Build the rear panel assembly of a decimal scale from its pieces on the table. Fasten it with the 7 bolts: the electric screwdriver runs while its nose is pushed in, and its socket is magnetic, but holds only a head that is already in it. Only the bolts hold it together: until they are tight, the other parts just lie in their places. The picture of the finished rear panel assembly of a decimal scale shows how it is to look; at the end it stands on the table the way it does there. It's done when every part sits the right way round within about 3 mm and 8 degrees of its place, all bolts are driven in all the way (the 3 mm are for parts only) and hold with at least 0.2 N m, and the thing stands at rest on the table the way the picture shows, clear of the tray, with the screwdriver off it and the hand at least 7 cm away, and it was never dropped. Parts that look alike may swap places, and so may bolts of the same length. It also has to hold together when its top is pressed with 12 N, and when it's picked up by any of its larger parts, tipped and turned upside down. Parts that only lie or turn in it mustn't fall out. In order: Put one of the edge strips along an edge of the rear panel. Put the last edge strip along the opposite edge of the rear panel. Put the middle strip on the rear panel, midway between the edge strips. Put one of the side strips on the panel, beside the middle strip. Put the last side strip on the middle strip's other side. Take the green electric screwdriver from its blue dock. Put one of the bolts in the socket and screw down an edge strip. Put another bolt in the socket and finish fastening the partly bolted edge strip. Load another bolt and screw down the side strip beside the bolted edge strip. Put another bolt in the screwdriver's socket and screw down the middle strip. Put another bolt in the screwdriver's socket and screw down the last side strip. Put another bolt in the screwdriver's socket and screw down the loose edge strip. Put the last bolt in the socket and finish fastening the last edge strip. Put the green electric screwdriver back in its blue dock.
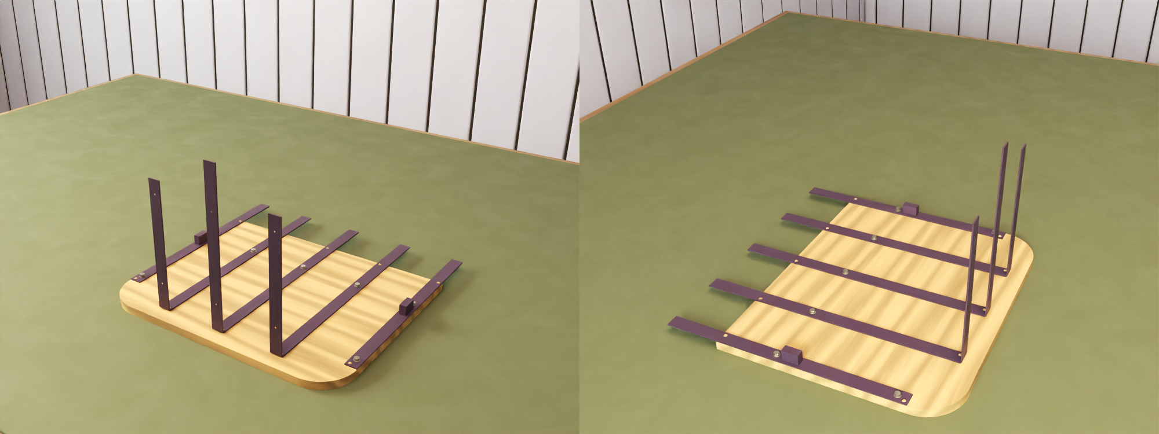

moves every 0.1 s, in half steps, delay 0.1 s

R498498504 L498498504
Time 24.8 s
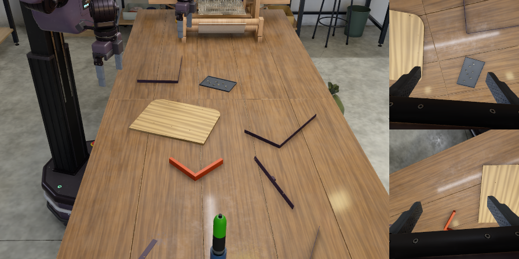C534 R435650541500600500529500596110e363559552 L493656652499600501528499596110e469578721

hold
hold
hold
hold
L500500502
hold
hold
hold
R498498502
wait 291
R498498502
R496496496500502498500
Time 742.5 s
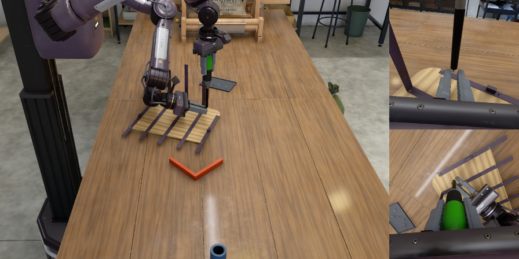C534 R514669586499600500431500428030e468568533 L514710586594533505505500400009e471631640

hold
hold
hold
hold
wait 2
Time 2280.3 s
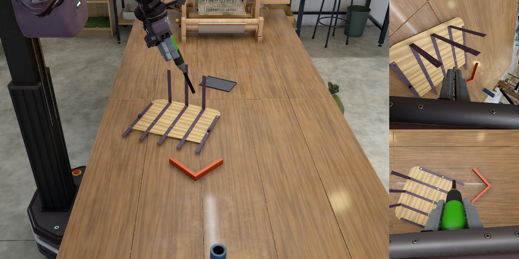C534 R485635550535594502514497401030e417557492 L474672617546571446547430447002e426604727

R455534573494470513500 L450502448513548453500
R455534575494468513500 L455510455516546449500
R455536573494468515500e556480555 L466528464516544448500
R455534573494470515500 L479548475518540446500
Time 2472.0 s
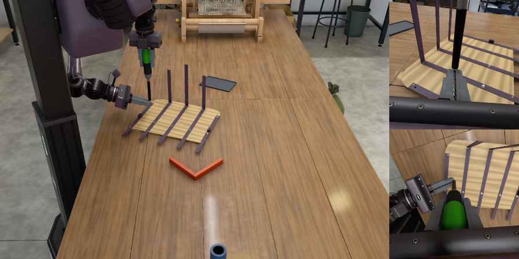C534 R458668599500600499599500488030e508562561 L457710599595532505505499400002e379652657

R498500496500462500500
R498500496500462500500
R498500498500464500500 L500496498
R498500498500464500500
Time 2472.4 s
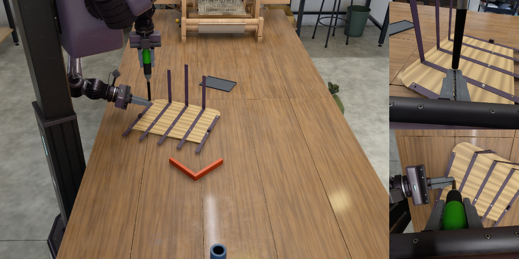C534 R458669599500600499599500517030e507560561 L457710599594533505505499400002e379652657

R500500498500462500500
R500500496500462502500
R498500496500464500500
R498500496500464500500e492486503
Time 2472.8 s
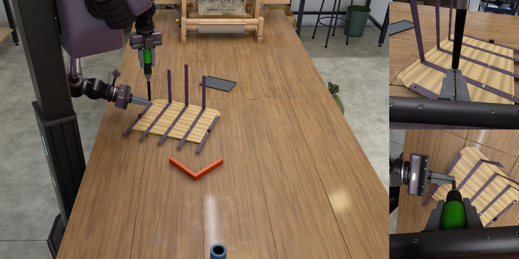C534 R458668599500600499590500544030e506558561 L457710599594532505505499400001e379652657

R498500498500462500500
R498500498500462500500
R498500498500464500500
R500500496500464502500
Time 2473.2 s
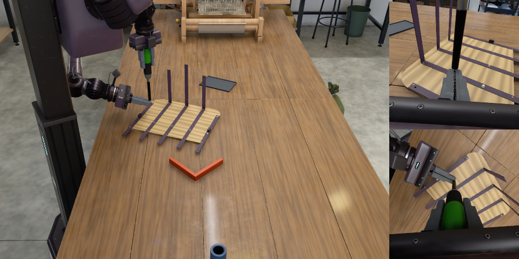C534 R458668599500600499574500568030e504556562 L457710599595532505505499400001e379652657

R500500496500462500500
R498498498500480500500
R498498498500512500500
R498498498500524500500
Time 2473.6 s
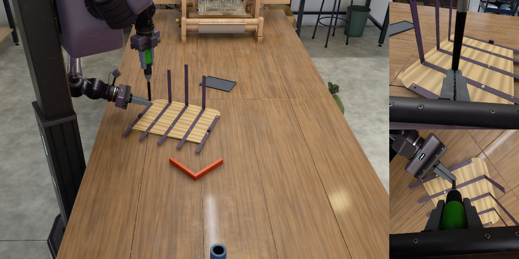C534 R458669599500600499565500576030e504555562 L457709599595532505505499400001e379652657

hold
hold
hold
hold
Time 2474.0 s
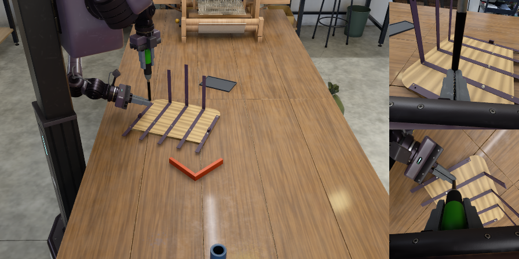C534 R458669599500600499569500572030e504556562 L457709599595532505505499400001e379652657

hold
hold
hold
hold
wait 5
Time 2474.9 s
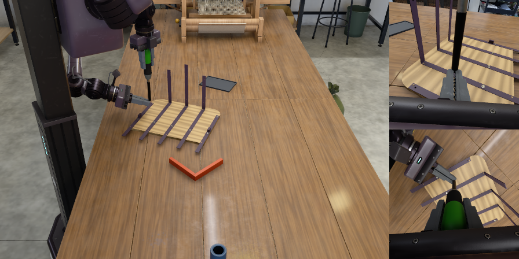C534 R458669599500600499569500572030e504556562 L457709599595532505505499400002e379652657

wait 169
L500500498500500500514
L500500498500500500508
hold
hold
L498500498
hold
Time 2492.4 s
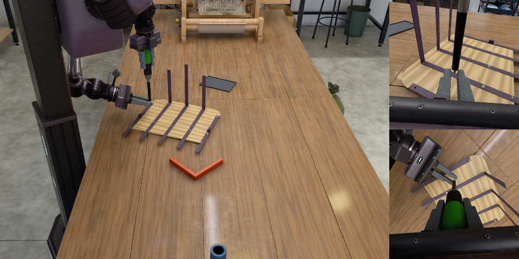C534 R458669599500600499569500572030e504556562 L457710599595532505505499400009e379652657

hold
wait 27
L500506498
L498518498500500502500
R499498506 L500522498501500512503e492500501
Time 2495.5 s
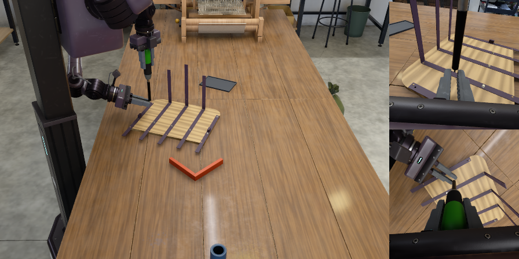C534 R458669599500600499569500572030e504556562 L458711599595532505505499400009e379652657

R500498520 L506518499499500522503
R498500532500502500500 L508514499499500530491
R499502540500504500500 L508512499498500532500
R499508540500506500500 L506514499499502528500
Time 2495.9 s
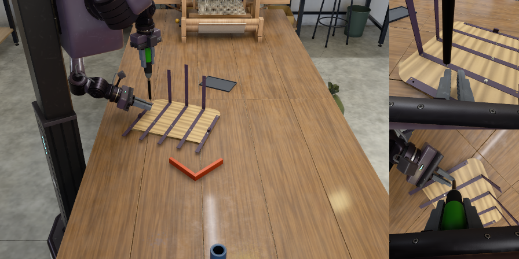C534 R458669605500600499570501571030e502557565 L459715599587549504506499400010e379650660

R500514538502508500500 L506516499499502522500
R498520536502508500500 L502518496500500516500
R498522534500508500500 L500516496
R499522526500506500500 L500512498
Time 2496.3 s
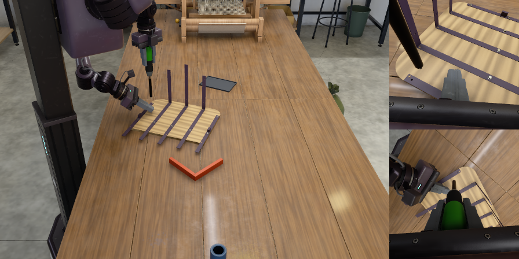C534 R458673614500600499574501567030e499562571 L460719599579561504505500400000e380650661

R501522512502504500500
R500518500
hold
hold
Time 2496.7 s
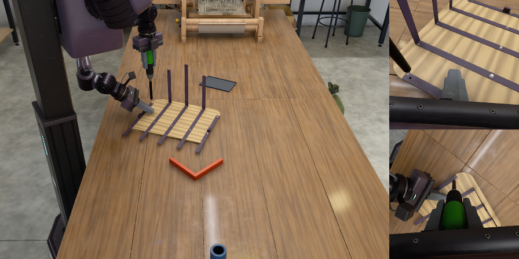C534 R458678617500600500576500565030e499565573 L460720599579561504505500400000e380650661

hold
hold
R498498498
hold
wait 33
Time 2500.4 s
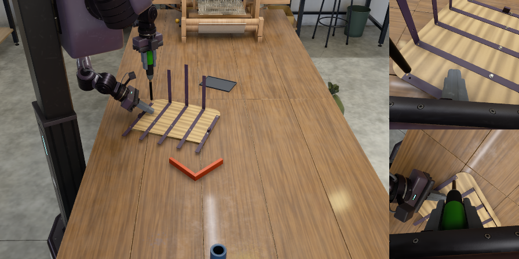C534 R458678617500600500576501565030e499565573 L460720599579561504505500400000e380650661

hold
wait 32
R498500498
R498504500
R496506500
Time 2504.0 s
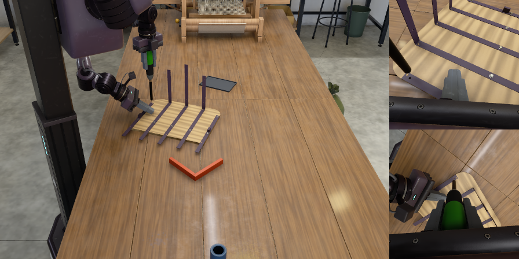C534 R458679617500600500576501565030e499565574 L460720599579561504505500400000e380650661

R496506500
R496508502
R496506502e491502509
R498504500
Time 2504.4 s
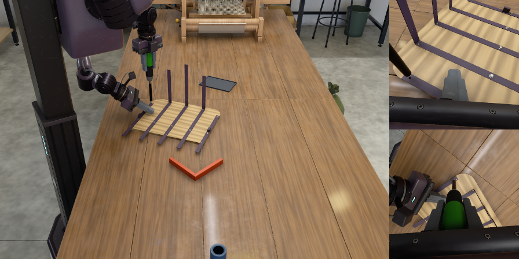C534 R457681617500600499576501565030e498566575 L460720599579561504505500400000e380650661

R500504498
R500504496
R500504496
R498502498
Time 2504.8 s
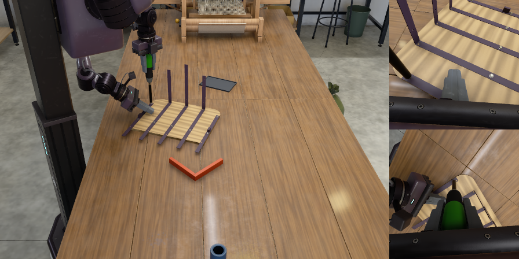C534 R457682618500600500576501565030e498567575 L460720599579561504505500400000e380650661

R498502498
R500500496
hold
R500498498
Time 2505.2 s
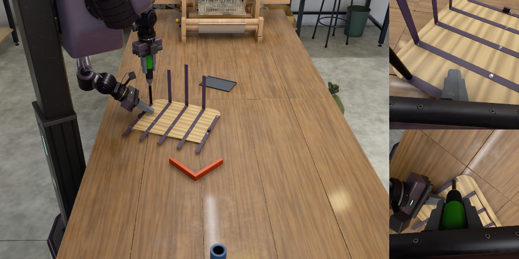C534 R457683617499600500576501565030e498567575 L460720599579561504505500400000e380650661

hold
R498500500498500498500
hold
R498500496
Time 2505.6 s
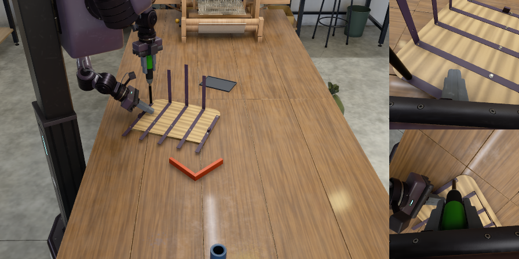C534 R457683618500600499576501565030e497568576 L460720599579561504505500400000e380650661

hold
R499500494
R501502494500500500500
hold
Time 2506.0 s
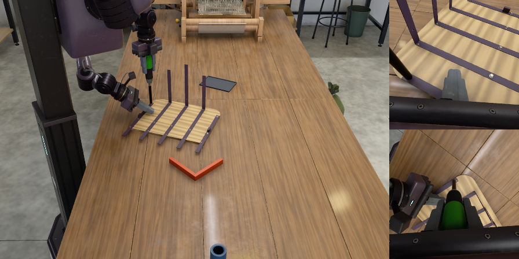C534 R457683618500600500576500565030e498567576 L460720599579561504505500400000e380650661

hold
R502502496
R500502498
hold
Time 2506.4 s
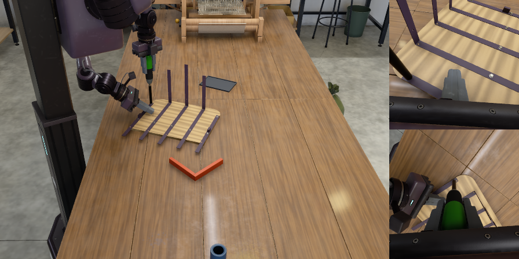C534 R457683618500600500576501565030e498568576 L460720599579561504505500400000e380650661

hold
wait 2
R498504496
hold
hold
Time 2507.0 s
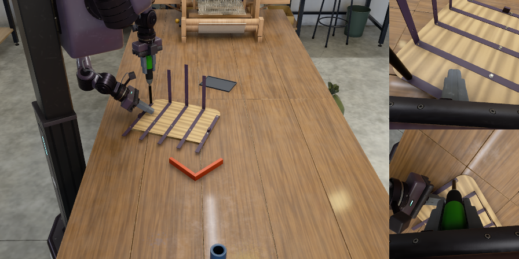C534 R457683618500600500576500565030e497568576 L460720599579561504505500400000e380650661

hold
hold
R500504498
hold
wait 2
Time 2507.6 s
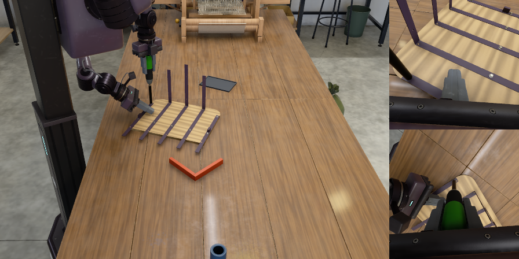C534 R457684618500600499576501565030e497568576 L460720599579561504505500400000e380650661

hold
R500504496
hold
hold
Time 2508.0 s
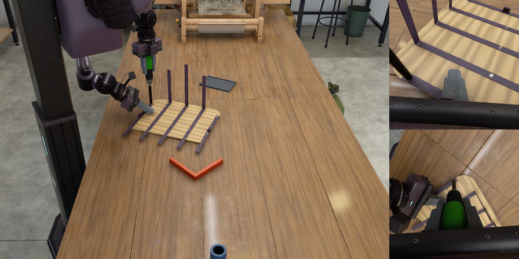C534 R457684618500600499576501565030e497568576 L460720599579561504505500400000e380650661

hold
hold
R498504496
hold
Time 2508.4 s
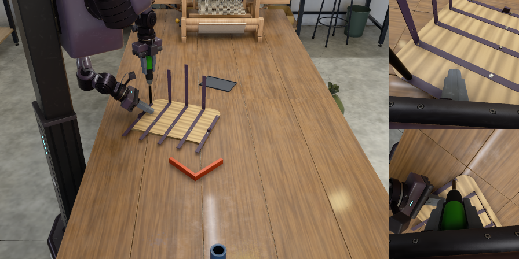C534 R457684618500600499576500565030e497568576 L460720599579561504505500400000e380650661

R500504496
hold
hold
R500506496
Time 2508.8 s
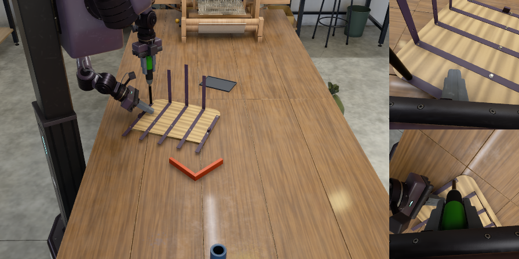C534 R457684618500600499576500566030e497568576 L460720599579561504505500400000e380650661

hold
hold
hold
hold
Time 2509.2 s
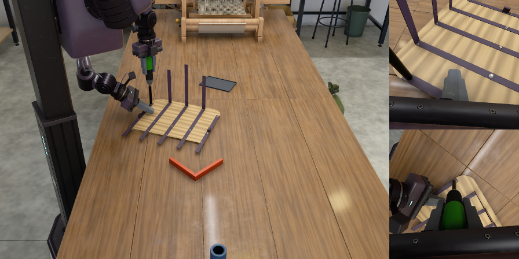C534 R457684618500600500576500565030e498568576 L460720599579561504505500400000e380650661

hold
hold
hold
R500506496
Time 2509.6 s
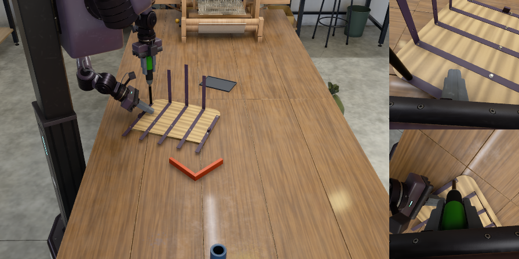C534 R457684618500600499576500565030e498568576 L460720599579561504505500400000e380650661

hold
hold
hold
hold
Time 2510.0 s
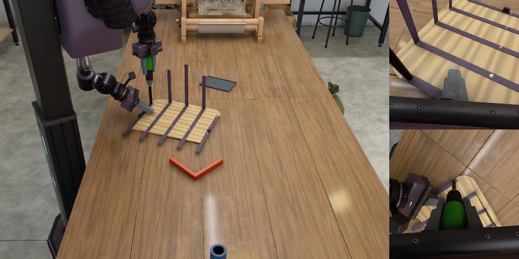C534 R457684618500600499576500565030e498568576 L460720599579561504505500400000e380650661

hold
hold
R498506498
hold
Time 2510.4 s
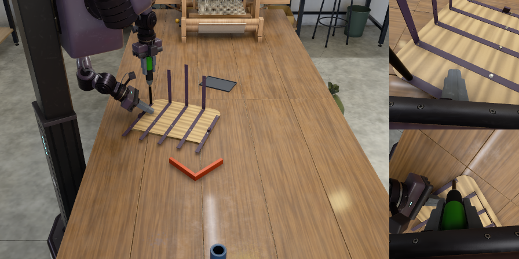C534 R457685618500600499576500565030e497569577 L460720599579561504505500400000e380650661

R500504496
R500504496e506512497
hold
R500506496e510520497
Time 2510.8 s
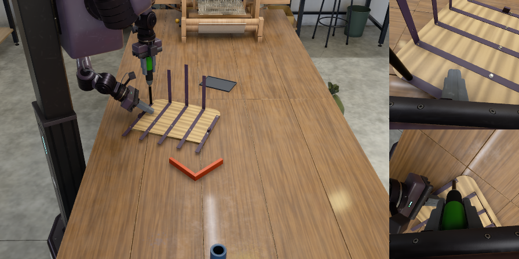C534 R457685618500600499576500566030e498570576 L460720599579561504505500400000e380651661

hold
hold
hold
hold
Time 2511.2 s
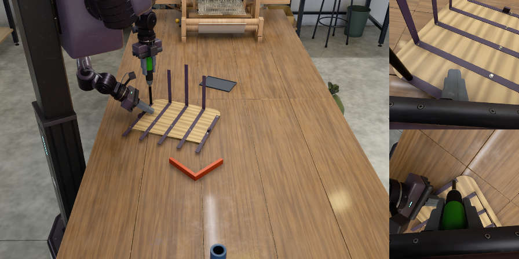C534 R457685618500600499576500566030e499571576 L460720599579561504505500400000e380650661

hold
hold
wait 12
R500500496
R500492496
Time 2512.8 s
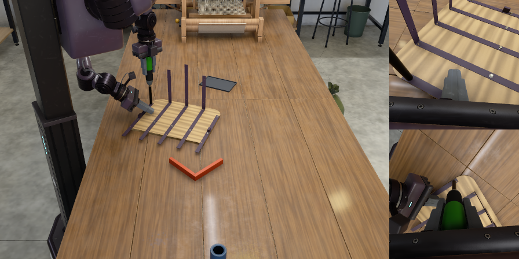C534 R457684618500600499576500565030e499571576 L460720599579561504505500400000e380650661

R500480496
R500466498
R498454498
R498452496
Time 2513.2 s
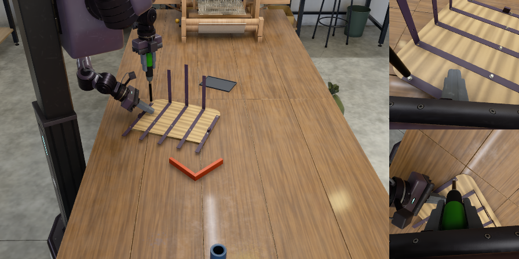C534 R457678618500600499576500565030e500567574 L460720599579561504505500400000e380650661

R498454498
R498460498
R500470498
hold
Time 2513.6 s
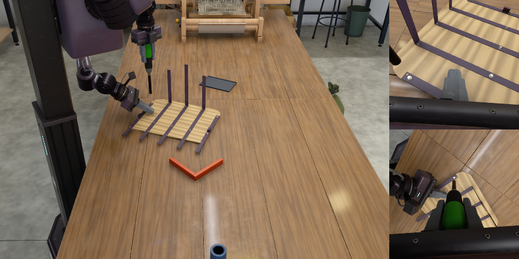C534 R457670618500600499576500565030e500562571 L460720599579561504505500400000e380650661

R498496498
hold
hold
hold
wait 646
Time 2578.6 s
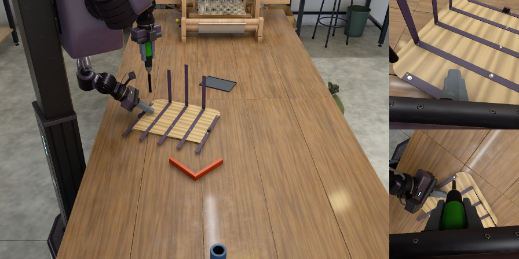C534 R457670618500600499576500565030e500562571 L460720599579561504505500400000e380650661

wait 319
R500496496
R515494490500506500500 L498486498
R535490478500514500500 L500466498
R556486466500522500500 L503454508500504500500
R571482458500528500500 L507448523502512502500
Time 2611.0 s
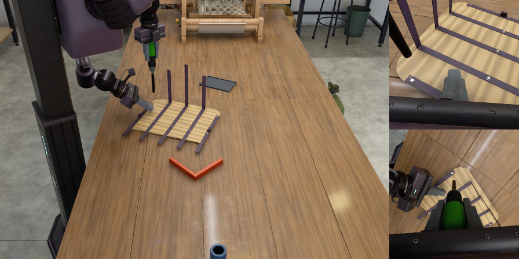C534 R464668614500600499582501558030e505561565 L460714600579561503504499400000e379648663

R584478453500534500500 L513444542502518502500
R590478452500536500500 L516446556502522502500
R590478452500536500500 L517446560502526502500
R591478448500536500500 L517444560500528502500
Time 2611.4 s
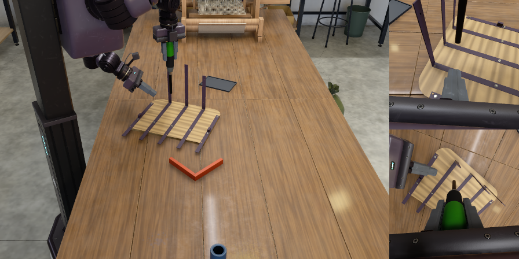C534 R484664604499600499594501534030e514559546 L463702612577563491488501401000e376631680

R593476446500538498500 L515444562500528502500
R593478446500538498500e511490421 L513446562502528502500
R593480448500536500500 L515446562502528502500
R593478448500536500500 L515448562502526502500
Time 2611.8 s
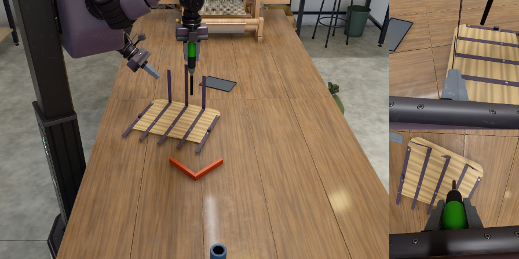C534 R505659593499600500600501506030e517558527 L467690626573564476467501406000e369607689

R591478448500536500500 L515448562502526504500
R591476448500536498500 L515446564502528504500
R589476448498536500500 L515446564500528504500
R591478448498538500500e494498463 L515446564500526502500
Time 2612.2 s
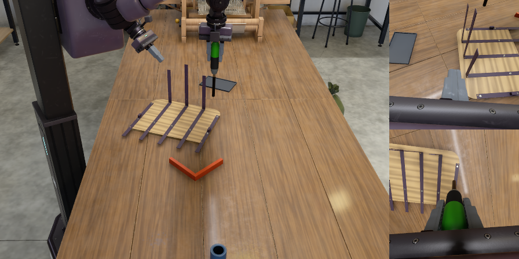C534 R525655582499600499597501478030e517559513 L470678640564567462449501414000e363595690

R592478450500538498500 L515446564502526502500
R591478448500536498500 L515446564502526502500
R591478448500536500500 L515446562502526502500
R592480450500536500500 L515446562502528502500
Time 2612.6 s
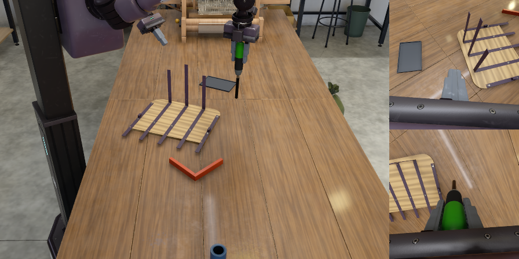C534 R546651571499600500587501451030e516559506 L473666655555568451433501426000e364592690

R590480450500536498500 L515450558502526504500
R586478452498534498500e503498512 L514454554502524502500
R578478455498532498500 L511458548502522502500
R569482460500530498500 L509462541502518502500
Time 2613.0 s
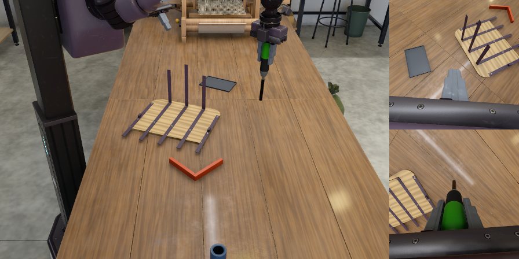C534 R565647561499600500571500430030e516559507 L476656668544569443421499439000e372593693

R558486465500526500500 L508466535502516502500
R550486470500520500500 L506472531502514502500
R541486477500516498500 L505476527502512500500
R532488482500514498500 L502482520500510500500
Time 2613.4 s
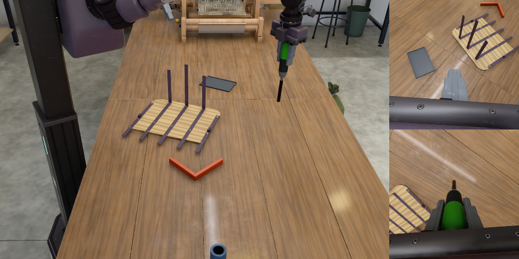C534 R578644554499600500558501419030e517561511 L478650675537570439415499448000e380593695

R518492488 L499488512500506500500
R505496495500504500500
hold
R496496498
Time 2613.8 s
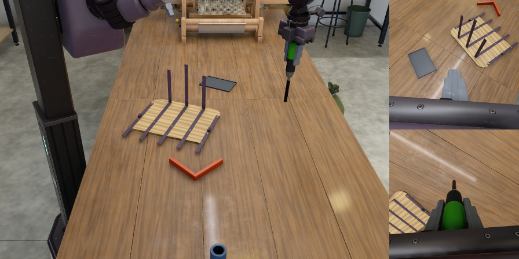C534 R581644553499600500555501416030e518561513 L478648677535570438413499450000e382593695

hold
hold
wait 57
B496496494
B488489483
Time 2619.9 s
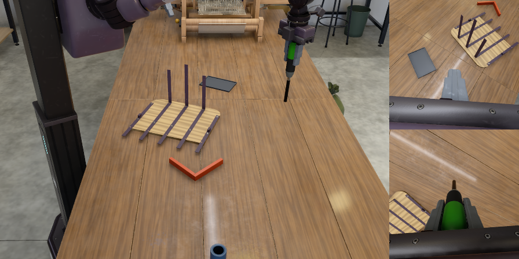C534 R580643553499600500555501416030e517561511 L479648677535570438413499450000e383593694

B479481470
B470474458
B463469448
B457464441
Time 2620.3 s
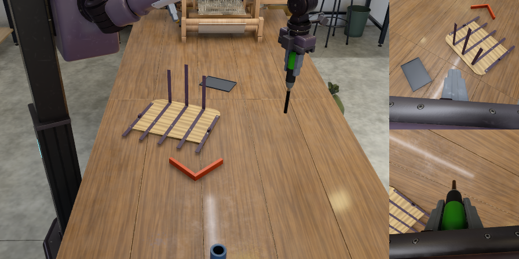C534 R574643522499600500546500411030e504561482 L485648656528570434409499459000e392592681

B453461436
B452460433
B451460432
L498498502 B453462435
